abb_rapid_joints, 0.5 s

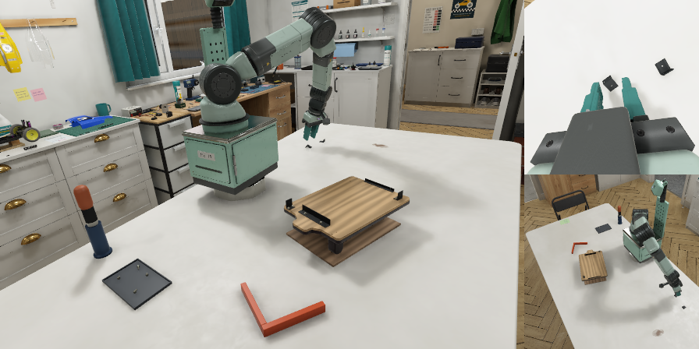R joints -55 64 34 98 -25 24 -67, 25 485 57, -32 12 -94, 33 94 0, 32. Camera 717 -763 517, -57 71 -41, 80 59 -8
MoveAbsJ [-54.6,64.2,34.1,97.5,-25.2,24.5,-66.6], vmax, fine, tool0;
g_MoveTo 32.3;

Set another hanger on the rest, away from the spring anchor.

MoveAbsJ [-52.7,70.6,39.4,90.4,-31.3,36.3,-83.3], vmax, fine, tool0;
